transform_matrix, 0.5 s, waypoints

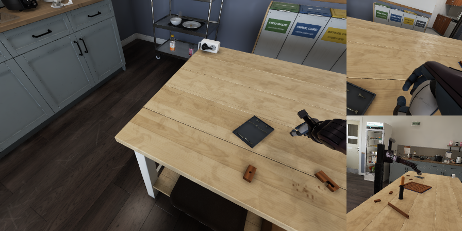R 609 -293 824, 29 32 -90, 77 -64 2, 5, tips 15 27 91, 15 51 92, 6 36 62, -8 33 56, -18 33 50. Base. Head 16 47. Camera 129 22 1305, 65 19 -73, 28 -96 0
matrix: 0.566 0.770 0.294 0.609 0.699 -0.638 0.323 -0.293 0.436 0.023 -0.900 0.824; gripper: 0.005; thumb: 0.015 0.027 0.091; index: 0.015 0.051 0.092; middle: 0.006 0.036 0.062; ring: -0.008 0.033 0.056; little: -0.018 0.033 0.050
base: 0.000 0.000 0.000
head: 0.286 0.820

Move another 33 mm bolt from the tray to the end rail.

matrix: 0.567 0.770 0.295 0.608 0.698 -0.638 0.324 -0.295 0.438 0.022 -0.899 0.825; gripper: 0.004; index: 0.015 0.052 0.092
base: 0.005 0.047 0.051
